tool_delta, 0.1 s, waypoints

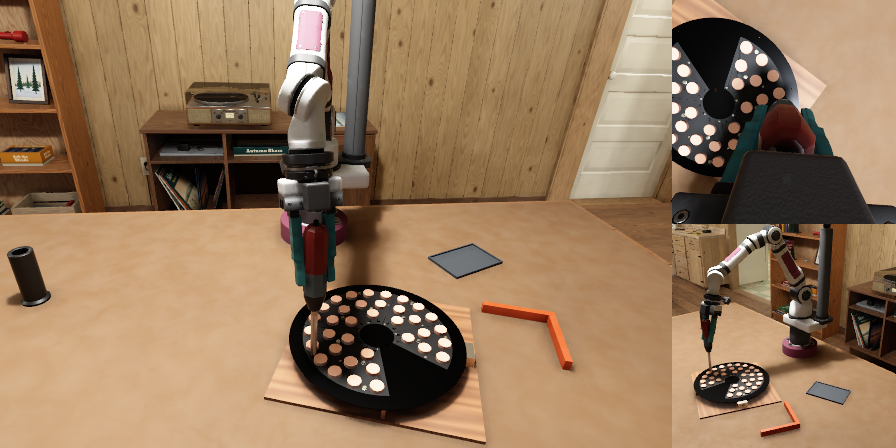R -15 339 503, 9 96 -26, -95 0 -33, 32. Camera 520, 2 46 89, 100 -4 0

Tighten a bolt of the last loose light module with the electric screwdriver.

R499500502500498501488
